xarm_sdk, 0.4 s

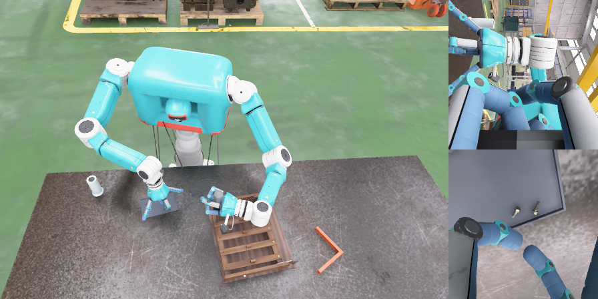R 491 37 44, 12 18 -98, 57 79 22, 6, tips 0 -10 112, 94 0 110, 0 10 112, -92 0 112. L 520 203 205, -7 -100 2, 72 -4 69, 0, tips 0 0 114, 6 0 77, 0 -10 76, -8 0 76. Base. Camera 1047 340 1105, -65 -8 -76, -18 98 4
right.set_servo_cartesian([491.0, 37.4, 44.4, 167.5, -0.5, 144.2])
right.set_gripper_position(43)
right.move_thumb(0.0, -10.0, 111.6)
right.move_index(94.4, 0.0, 110.2)
right.move_middle(0.0, 9.8, 111.6)
right.move_ring(-92.2, 0.0, 112.1)
left.set_servo_cartesian([519.9, 203.4, 205.1, 88.4, 46.4, -5.1])
left.set_gripper_position(0)
left.move_thumb(0.0, 0.1, 113.9)
left.move_index(5.8, 0.0, 76.9)
left.move_middle(0.0, -10.5, 76.4)
left.move_ring(-7.7, 0.0, 76.5)
base.move(0.0, 0.0, 0.0)

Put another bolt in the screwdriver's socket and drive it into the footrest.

right.set_servo_cartesian([489.0, 34.8, 31.3, 169.8, 0.2, 155.1])
right.move_thumb(0.0, -9.3, 111.9)
right.move_index(96.5, 0.0, 108.3)
right.move_middle(0.0, 10.3, 111.6)
right.move_ring(-96.1, 0.0, 108.1)
left.set_servo_cartesian([518.8, 202.6, 201.7, 89.1, 46.3, -4.6])
left.set_gripper_position(4)
left.move_thumb(2.0, 0.1, 113.0)
left.move_index(19.8, -2.0, 15.9)
left.move_middle(4.0, -22.5, 17.4)
left.move_ring(-21.7, -4.0, 17.5)
base.move(-0.1, 0.0, 0.0)
